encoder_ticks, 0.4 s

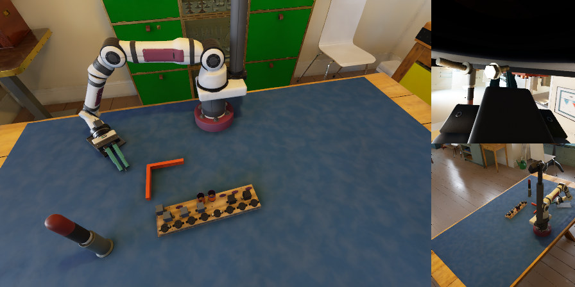R joints 90 76 71 22 101 -2, 194 -371 13, 80 44 -42, -48 88 0, 11. Camera 654 -95 614, -63 9 -77, 18 98 -3
3071,2915,2851,2300,3193,2023,11

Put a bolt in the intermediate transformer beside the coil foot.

3070,2917,2850,2302,3192,2024,1
